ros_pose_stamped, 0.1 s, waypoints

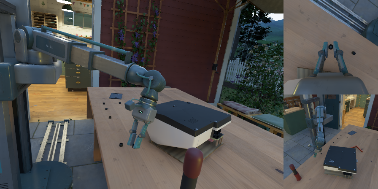R 444 -586 843, -32 -22 -92, -55 83 -1, 15. Base. Camera 263 -1073 1163, 35 90 -26, 94 -34 10
pose: {position: {x: 0.4442, y: -0.5859, z: 0.8426}, orientation: {x: 0.283, y: -0.938, z: 0.061, w: 0.191}}
gripper: {position: 0.0147}
base: {forward: 0.0000, left: 0.0000, turn_left: 0.000}

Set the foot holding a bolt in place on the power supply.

pose: {position: {x: 0.4966, y: -0.5910, z: 0.9118}, orientation: {x: 0.306, y: -0.929, z: 0.067, w: 0.198}}
gripper: {position: 0.0099}
base: {forward: -0.0001, left: -0.0002, turn_left: 0.000}
